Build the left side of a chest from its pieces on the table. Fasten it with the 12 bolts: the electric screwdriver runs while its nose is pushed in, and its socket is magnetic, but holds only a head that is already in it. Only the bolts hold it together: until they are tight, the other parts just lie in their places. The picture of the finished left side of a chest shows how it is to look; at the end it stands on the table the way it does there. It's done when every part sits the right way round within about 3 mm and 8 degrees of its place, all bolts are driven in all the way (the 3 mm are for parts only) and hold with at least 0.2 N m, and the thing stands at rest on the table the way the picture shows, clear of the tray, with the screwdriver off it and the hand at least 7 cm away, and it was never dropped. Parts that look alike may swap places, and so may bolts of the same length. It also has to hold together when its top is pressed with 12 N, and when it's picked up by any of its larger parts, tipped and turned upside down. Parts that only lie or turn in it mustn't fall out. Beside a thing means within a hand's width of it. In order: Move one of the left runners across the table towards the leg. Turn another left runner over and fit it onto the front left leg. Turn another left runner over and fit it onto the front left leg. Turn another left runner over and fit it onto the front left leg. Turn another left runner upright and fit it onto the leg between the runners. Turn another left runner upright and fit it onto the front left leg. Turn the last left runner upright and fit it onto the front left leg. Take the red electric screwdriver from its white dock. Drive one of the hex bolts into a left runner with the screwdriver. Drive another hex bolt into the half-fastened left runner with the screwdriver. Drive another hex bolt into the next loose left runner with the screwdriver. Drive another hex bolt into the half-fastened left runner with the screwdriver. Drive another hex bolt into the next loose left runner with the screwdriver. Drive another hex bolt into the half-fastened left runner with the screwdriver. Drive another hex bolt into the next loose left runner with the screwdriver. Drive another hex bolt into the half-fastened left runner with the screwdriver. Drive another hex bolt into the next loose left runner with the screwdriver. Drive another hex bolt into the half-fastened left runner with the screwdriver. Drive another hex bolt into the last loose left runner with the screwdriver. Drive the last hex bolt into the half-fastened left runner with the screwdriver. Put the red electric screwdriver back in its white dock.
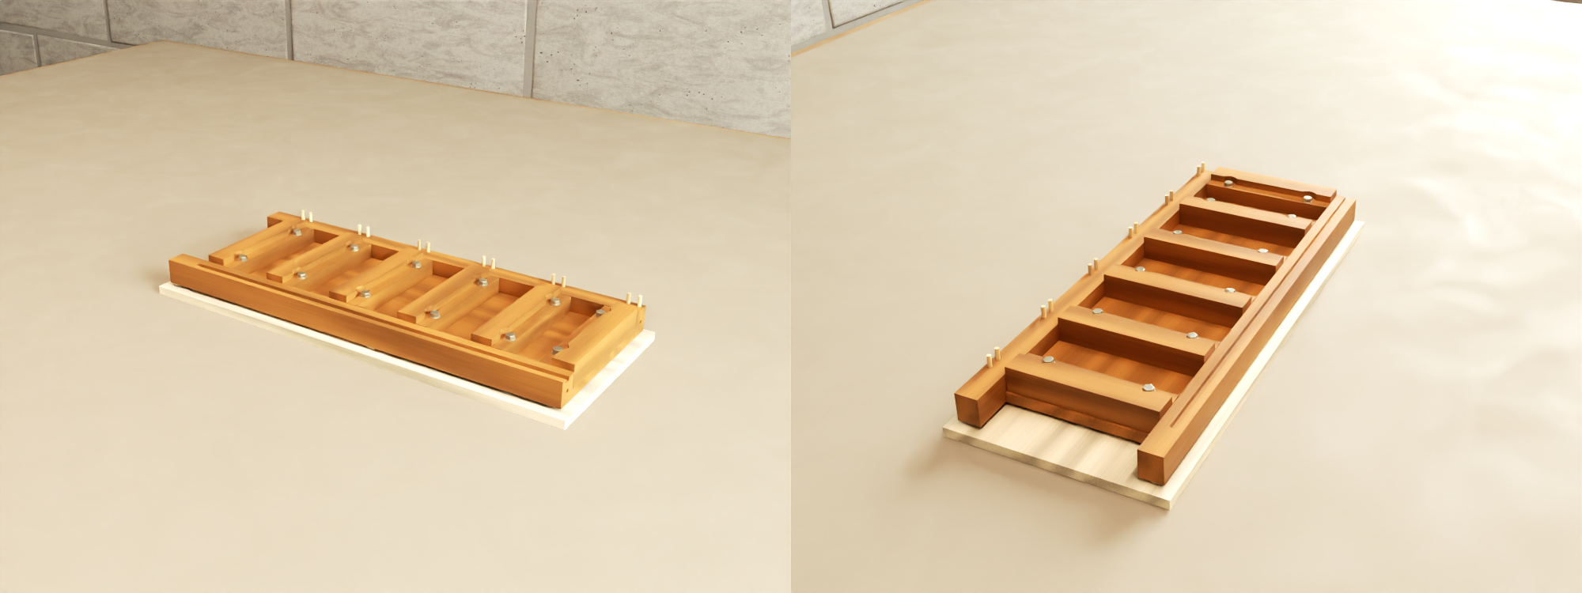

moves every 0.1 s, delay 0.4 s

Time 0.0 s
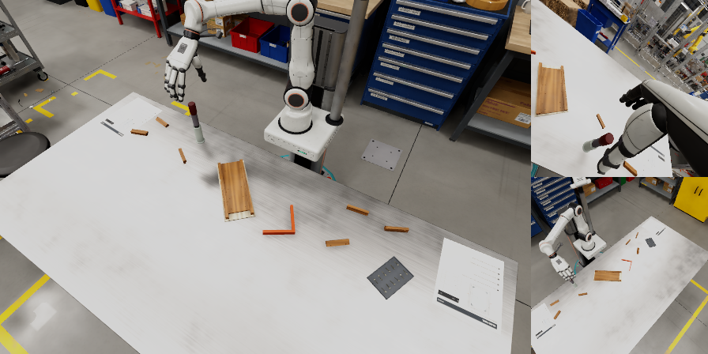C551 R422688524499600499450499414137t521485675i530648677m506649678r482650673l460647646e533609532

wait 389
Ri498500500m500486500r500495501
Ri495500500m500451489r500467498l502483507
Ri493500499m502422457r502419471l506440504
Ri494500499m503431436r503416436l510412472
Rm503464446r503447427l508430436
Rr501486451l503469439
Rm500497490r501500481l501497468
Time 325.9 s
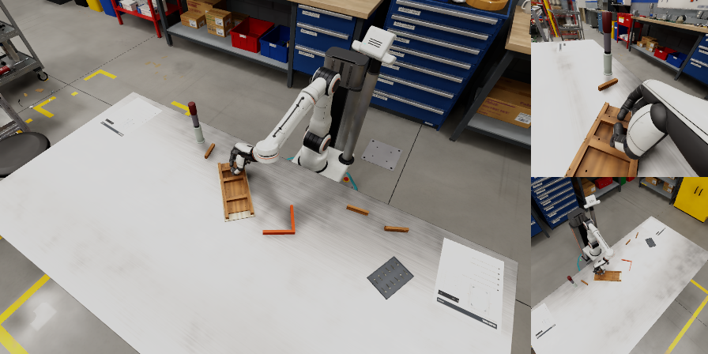C551 R461763472453587489478500597000t525551655i526580657m509563591r486560582l469559574e565681528

R500503500499500504500
R500503501
R500504500
R500504500
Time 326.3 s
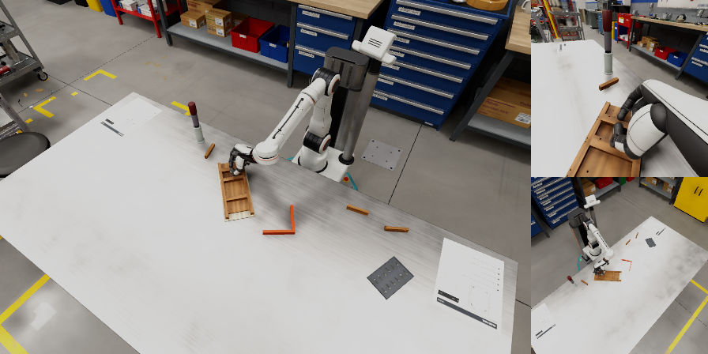C551 R460764472451586489478500597000t525551655i526580657m509563591r486560582l469559574e565681527

hold
hold
hold
hold
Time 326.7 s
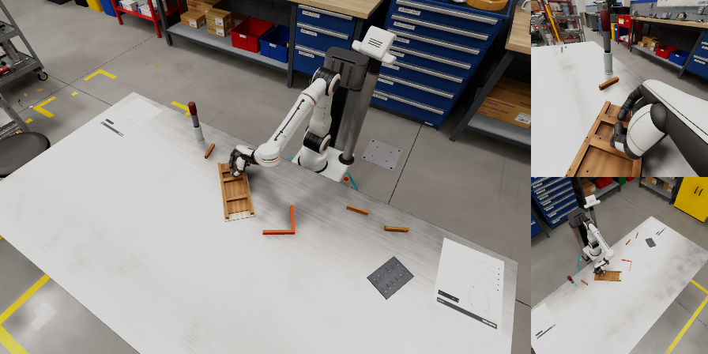C551 R460766472448585488478500597000t525551655i526580657m509563591r486560582l469559574e565681528

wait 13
Rt500504499
hold
hold
hold
hold
hold
hold
hold
Rt500504498
hold
hold
hold
hold
hold
Rt500502499i500498499
Rt500499500i500501500
hold
Rt500498500i500502500
Rt500497500i500503500
hold
Ri499503501
hold
hold
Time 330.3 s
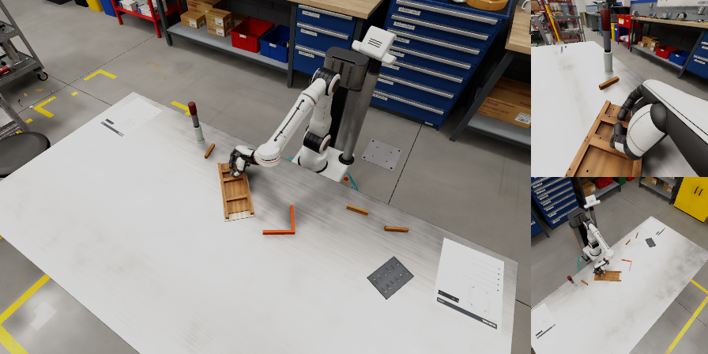C551 R460766472449585488478500597001t525550655i526581656m509563591r486560582l470559574e565681528

Ri499503502
hold
hold
Rt500501500i500503502
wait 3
Ri499503502
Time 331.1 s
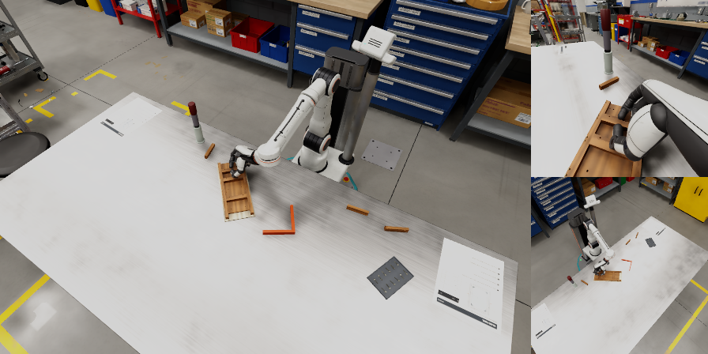C551 R460766472449585488478500597004t525548655i526582656m509563591r486560582l470559574e565681528

hold
hold
hold
Ri500504502
hold
hold
Ri499503502
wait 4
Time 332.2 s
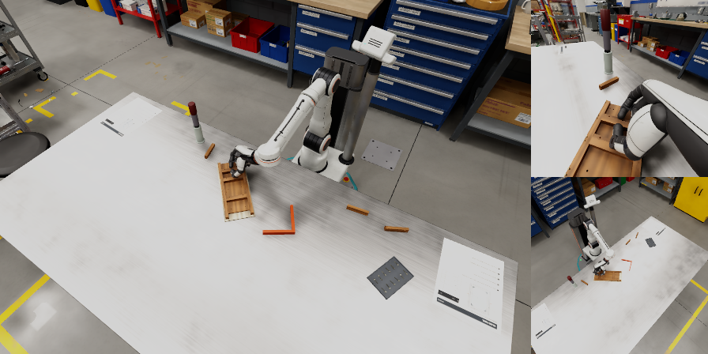C551 R460766472449585488478500597004t525549655i526584657m509563591r486560582l470559574e565681528

hold
hold
hold
hold
hold
hold
Ri499502502
hold
hold
hold
hold
hold
hold
hold
Ri500502502
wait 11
R500499501
R499492502
R496484504500501501500t500498500i499505500m500500501r500500501l500500501
R491478508500504501500t500492500i499509498m500499507r500500504l500499502
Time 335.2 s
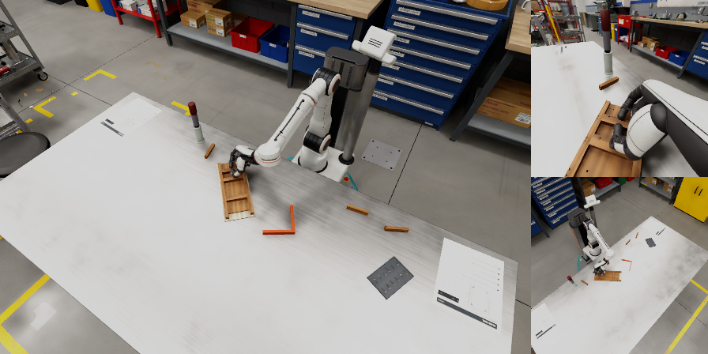C551 R460766472449585488478500598003t525549655i526583657m509563591r486560582l470559574e565681528

R486478513500507501500t499486502i498512498m500499510r500500505l501496505
R480485521500510502500t498483503i498515502m499499510r500497509l501496505
R475492528501512503500t495484512i497516513m499500507r500497508l500499507
R471496533501515504500t497486518i498517521l500500506
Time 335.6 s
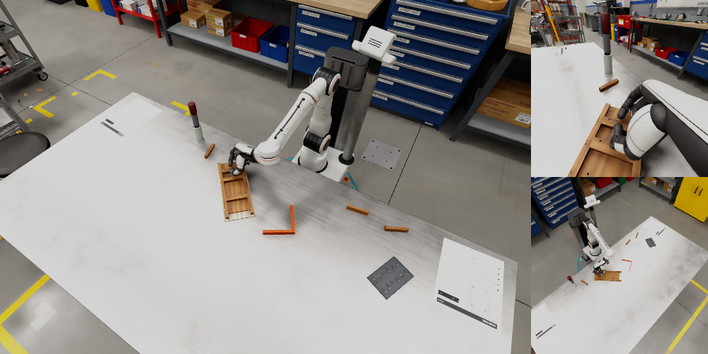C551 R459762473448585489478500598005t525548655i525586659m509563591r486560582l470559574e566681529

R468497535501517505500t502484517i499515516m500500503r500500503l500500502
R469498534501517505500t503484509i500516507l500500502
R472499532502517505500t500481503i500516501
R478499527502515504500t500484501i500516500
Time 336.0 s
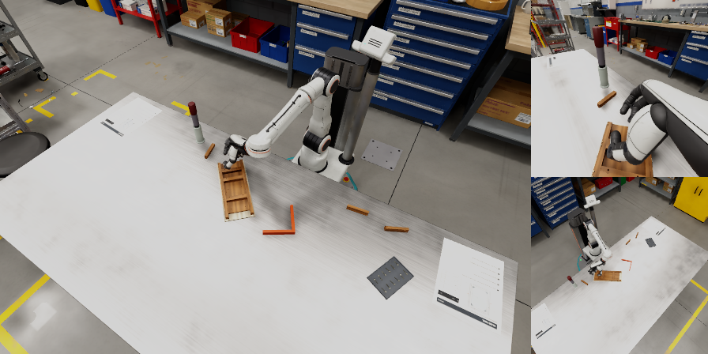C551 R451756482445584496492499600031t523530659i523603662m509561603r486557591l470555580e563682527

R483501521501512503500t500488500
R489504515501508503500t499494500
R494508510501505502500
R498507505
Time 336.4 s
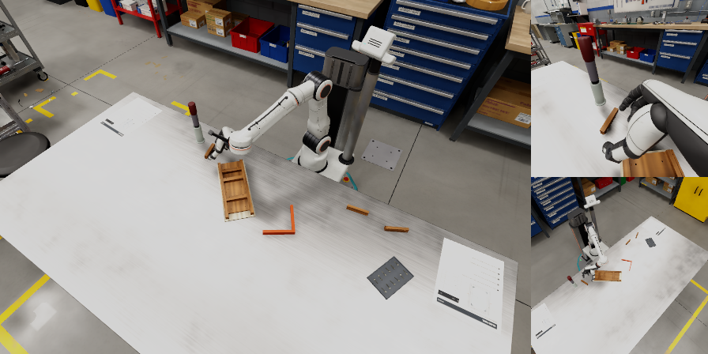C551 R437754498441580511517499599062t523510676i521625678m509561605r486557594l470555584e554683521

R500505502
hold
hold
hold
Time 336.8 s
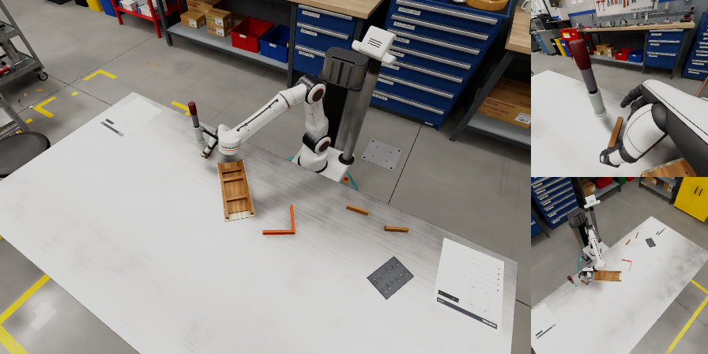C551 R432756506441578520530498595079t522498676i521635678m509561605r486557594l470555585e548685518

hold
hold
hold
hold
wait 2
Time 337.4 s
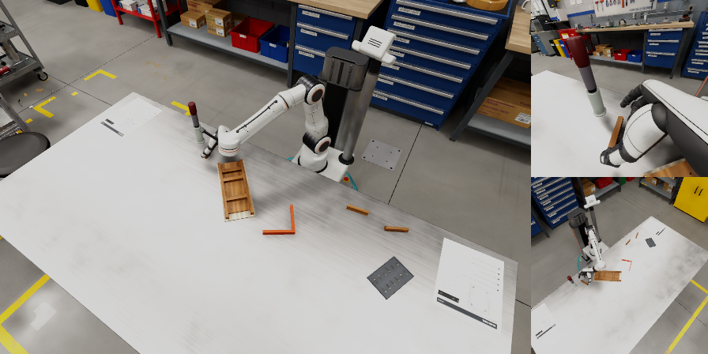C551 R432758507441578520531498595079t521498677i521635678m509561605r486557594l470555585e548685518

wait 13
R500500500
R500504500
R500509500
R501513500
R501515500
R501513500
R501510500
R501506500
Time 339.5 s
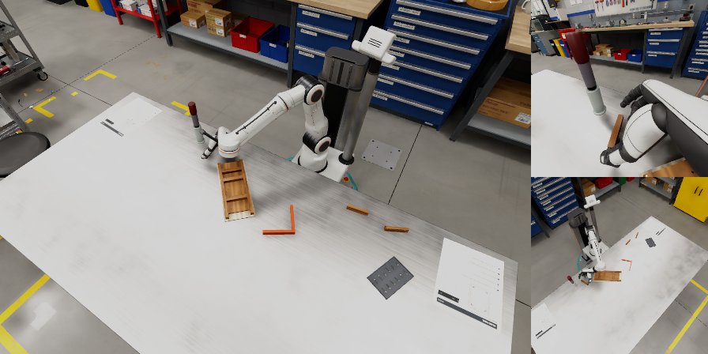C551 R431761506441578521531498595079t521498677i521635678m509561605r486557594l470555585e547685517

R501504500
R501502500
hold
hold
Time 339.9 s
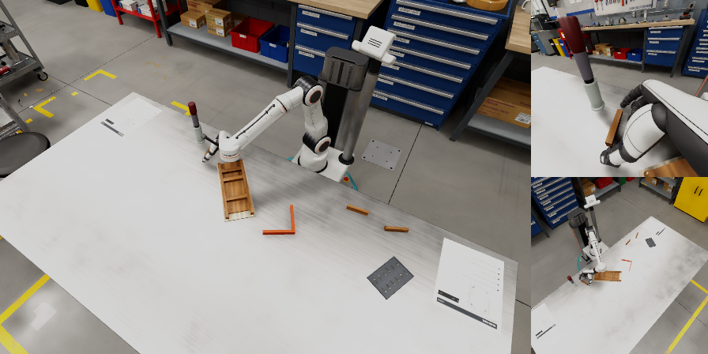C551 R432766506441578521531498595079t521498677i521635678m509561605r486557594l470555585e546685516

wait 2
Rt500505500i500494500
Rt500511500i500488500
Rt500512500i500487500
Rt499512500i500487500
Rt499512500i500488499
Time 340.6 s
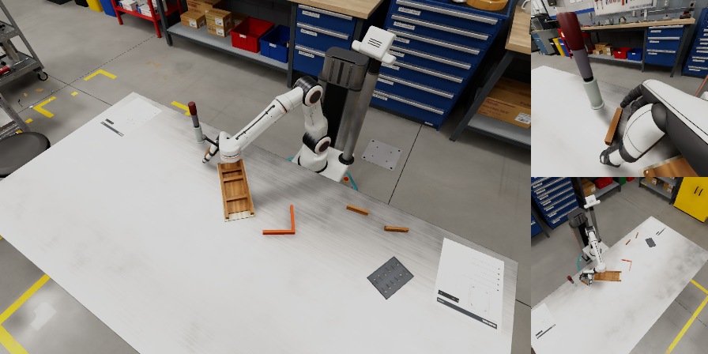C551 R432767506441578520531498595079t522498677i521635678m509561605r486557594l470555585e546685516

Rt499511500i500499500
Rt499504500i500496500m500500499r500500499l500500499
Rt500509500i501490500m500500496r500500496l500501497
Rt499512500i501481500m500499495l501500496
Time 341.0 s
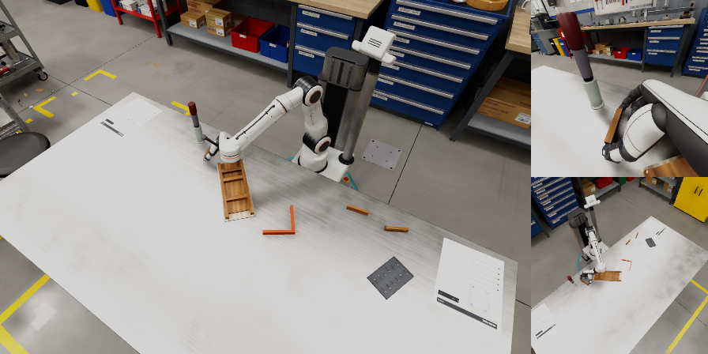C551 R432767506441578520531498595060t522510677i521620678m509561605r486557594l470555585e546685516

Rm500500495r500500496l501501496
Rt499516499i501482499m500500495r500500496l501501496
Rt500516499m500500495r500500496
Rm500500496r500501496l500501497
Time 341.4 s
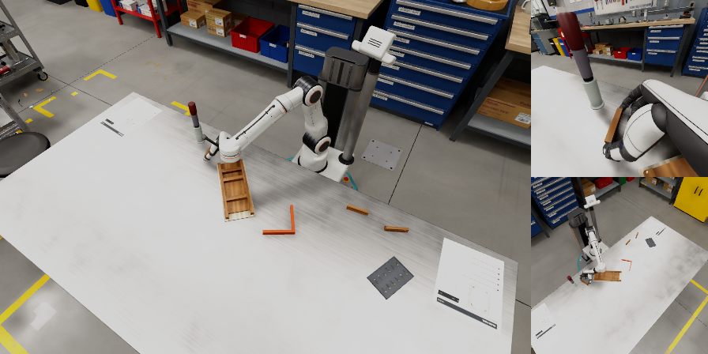C551 R432767506441578520531499595058t522512677i521620678m509562603r486558591l470556583e546685516

Rm500500496r500501496l500501497
Rm501500496r500501496l500501497
Rm501500496r499501496l500501497
Rm500501497r499501497l500501497
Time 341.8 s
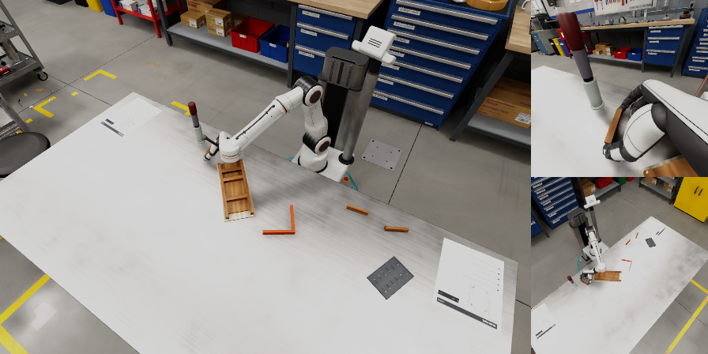C551 R432767506441578520531498595058t522511677i521618678m509561597r486557587l471557578e546685516

Rm500501497r499501497
Rm500502498r500502498l499501498
hold
Rr500502499
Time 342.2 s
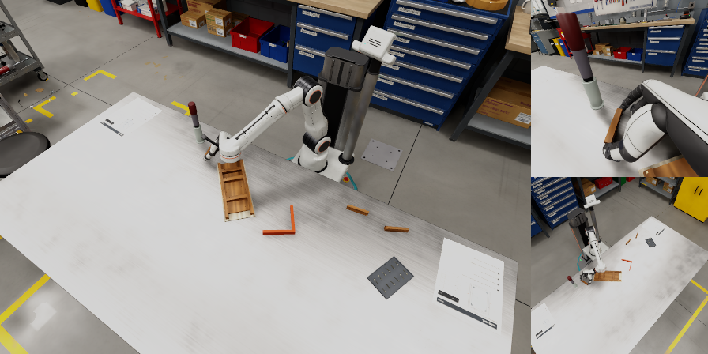C551 R432767506441578521531498595058t522511677i521618678m510561592r486559582l470558574e546685516

hold
R500494500
R500486500501499499500
R499482500502497497500
R499484500503495494500
R498489500505493491500i501484499
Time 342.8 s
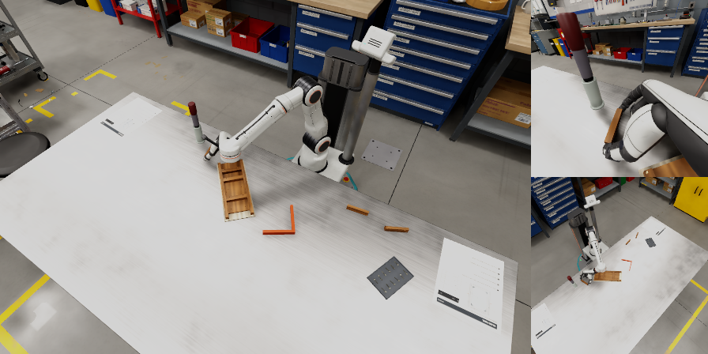C551 R432767506441578521531498595059t522511677i521618678m509563589r486561579l468560572e546685516

R498494500506491488500
R497497501507490487500
R497498501507490488500
R498499500507490488500
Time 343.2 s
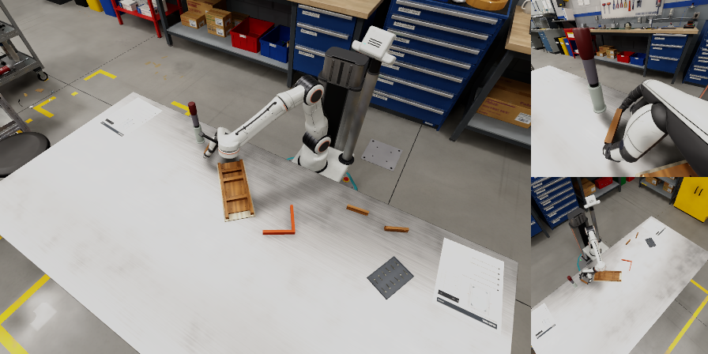C551 R432760506445581520525493597059t522511677i521618678m509563589r486561579l468560572e547685517

R497498500507490488500
R497498500507490488500
R497498499507490488500
R497497499507489488500
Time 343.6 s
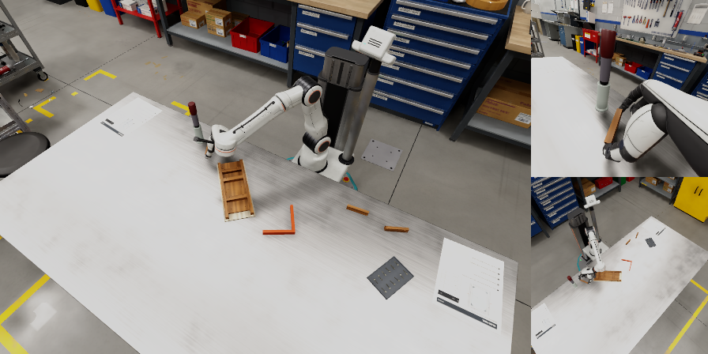C551 R431760506461590522504478598059t522511677i521618678m509563589r486561579l468560572e545686516

R498497500507489487500
R498497499506490487500
R498497499506490488500
R498498499507490488500
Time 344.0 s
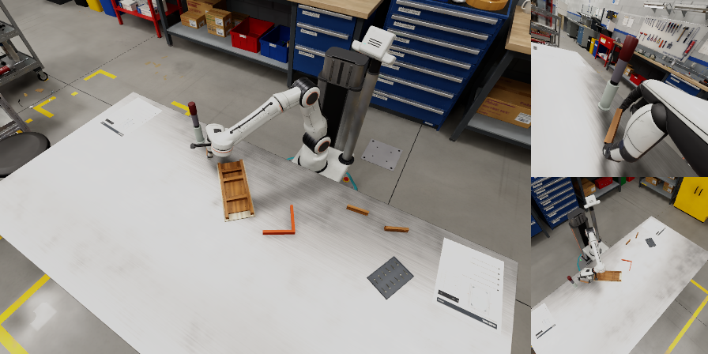C551 R431760506474593526486470594059t522511677i521618678m509563589r486561579l468560572e543686515

R498498499507489488500
R498500498507489488500
R497500499507490488500
R497502499507490488500
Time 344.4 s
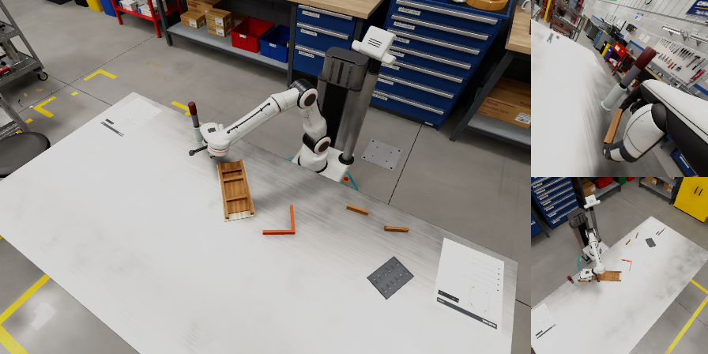C551 R431759506488594532465466587059t522511677i521618678m509563589r486561579l468560572e541687514

R498502498506490487500
R499502498506490487500
R499502499507489488500
R499503499507489488500
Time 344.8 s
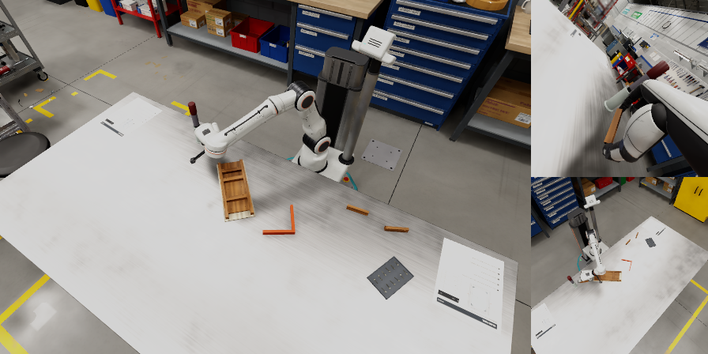C551 R431759506501591541445466576059t522511677i521618678m509563589r486561579l468560572e538689512

R499502498506490488500
R498501498506490488500
R499501499506489487500
R499502499507489487500
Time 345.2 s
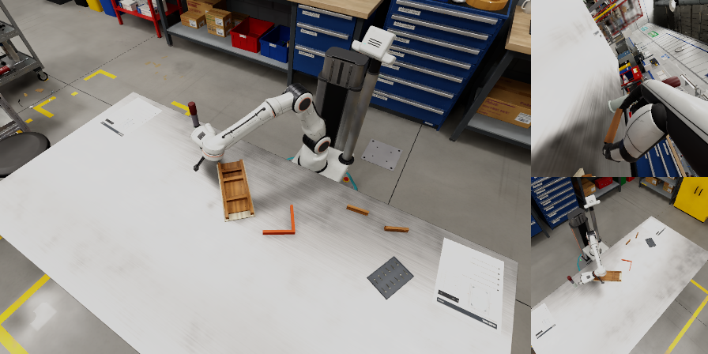C551 R431760506512585552427472562059t522511677i521618678m509563589r486561579l468560572e535690510

R499501499507490488500
R500502499506490489500
R500503499505491489500
R500506499504493491500
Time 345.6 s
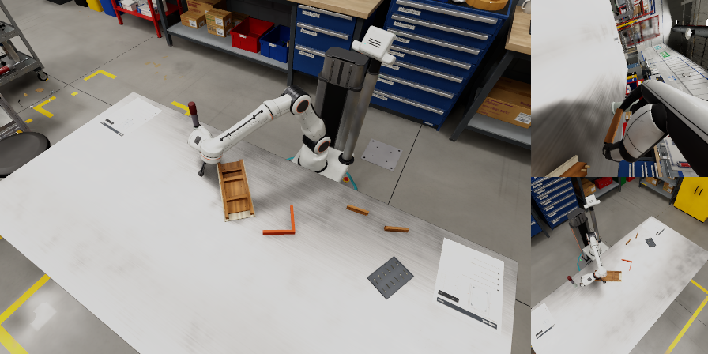C551 R431761506519576562413483547059t522511677i521618678m509563589r486561579l468560572e533691509

R499510499503495494500
R500512500502497497500
R501512500
R502509501500499500500
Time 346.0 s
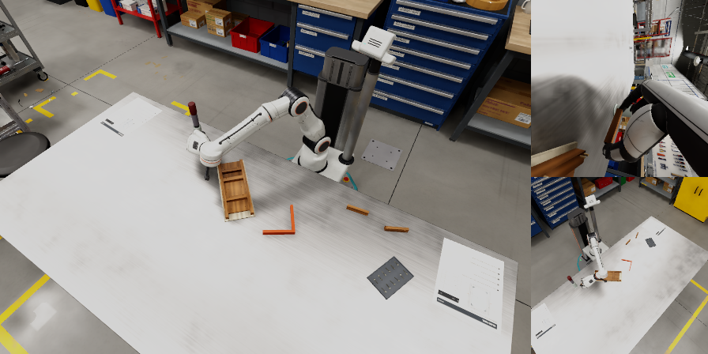C551 R430762506522566572406496533059t522511677i521618678m509563589r486561579l468560572e532693507

R501507501
R501504501499500500500
hold
hold
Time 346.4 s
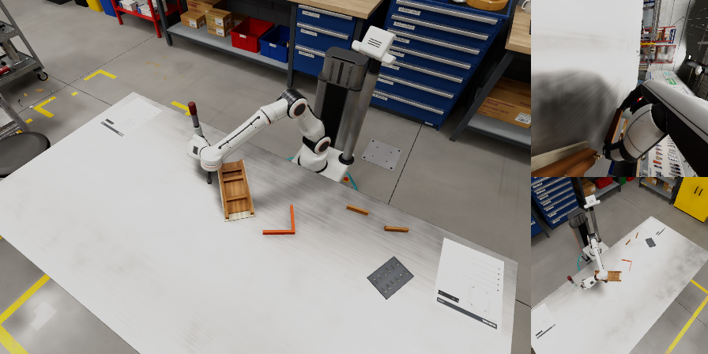C551 R430767505522563574404499529059t522511677i521618678m509563589r486561579l468560572e530694506

R501499500500500500500i502484499
hold
hold
Rt501517500
hold
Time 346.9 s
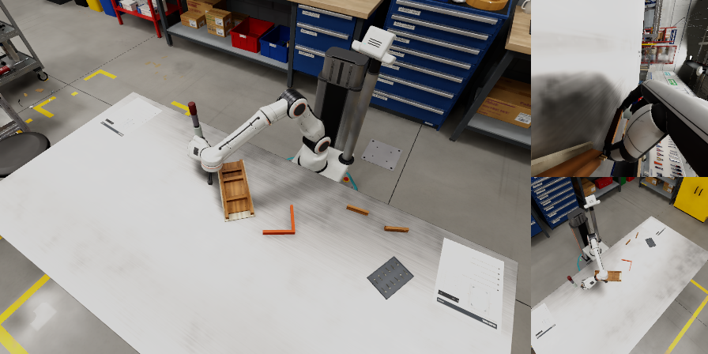C551 R430768506522563574404500529059t521511676i521618678m509563589r486561579l468560572e530694506

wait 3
Ri501484499
hold
Rt502517499
hold
hold
Rt501515499i501485499
Rt500507500i500493500
Rt500499500i500501500
hold
Rt500498500i500502500
Rt500498500i500502500
Rt500496500i500504500
Rt500491500i500511500m500499507r500498506l501498505
Rt500490500i501513500m500497510r500498505l501498504
Rt500494500m499499512r500497510l501497508
Rm499500509r500499506l500499503
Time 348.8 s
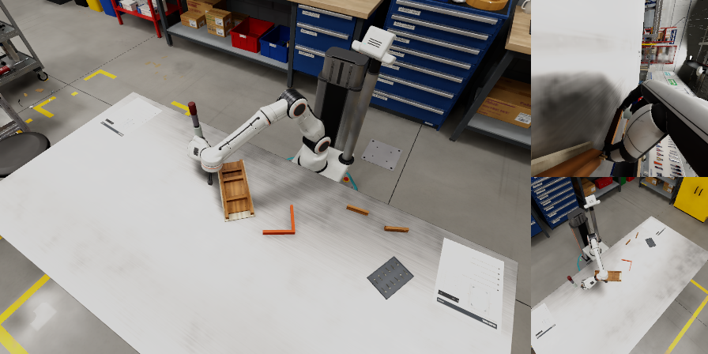C551 R430768505522563574404500529063t521508677i521620678m509563589r486561579l468560572e530694506

Rr500500505l501497505
Rm500500503r500500503l501498504
Rr500499504
Rm500500501r500500503
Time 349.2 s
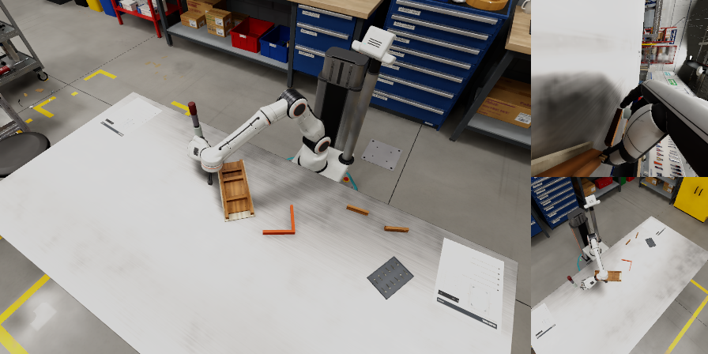C551 R430768505522563574404500529078t521498677i522633678m509561599r486559585l469557577e530694506

Rr500499502l500501502
hold
hold
hold
